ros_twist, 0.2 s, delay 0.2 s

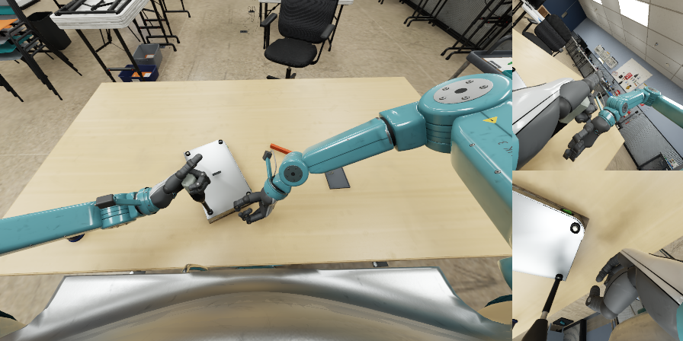R 302 54 864, -21 94 -28, -26 -33 -91, 4, tips 18 33 106, 18 60 108, 7 44 74. L 312 97 1000, -33 -94 8, -94 34 2, 0, tips 66 -95 80, 22 -39 75, 5 -37 73. Base. Head -1 58. Camera 131 -1 1368, 53 -1 -85, -2 -100 0

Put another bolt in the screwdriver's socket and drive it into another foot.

right_twist: {linear: {x: 0.000, y: 0.000, z: 0.000}, angular: {x: 0.00, y: 0.00, z: 0.00}}
right_gripper: {position: 0.004}
right_thumb: {thumb_x: 0.000, thumb_y: 0.000, thumb_z: 0.000}
right_index: {index_x: 0.000, index_y: 0.000, index_z: 0.000}
right_middle: {middle_x: 0.000, middle_y: 0.000, middle_z: 0.000}
left_twist: {linear: {x: 0.000, y: 0.000, z: 0.000}, angular: {x: 0.00, y: 0.00, z: 0.00}}
left_gripper: {position: 0.000}
left_thumb: {thumb_x: 0.000, thumb_y: 0.000, thumb_z: 0.000}
left_index: {index_x: 0.000, index_y: 0.000, index_z: 0.000}
left_middle: {middle_x: 0.000, middle_y: 0.000, middle_z: 0.000}
cmd_vel: {linear: {x: 0.000, y: 0.000}, angular: {z: 0.00}}
head: {pan: 0.00, tilt: 0.00}
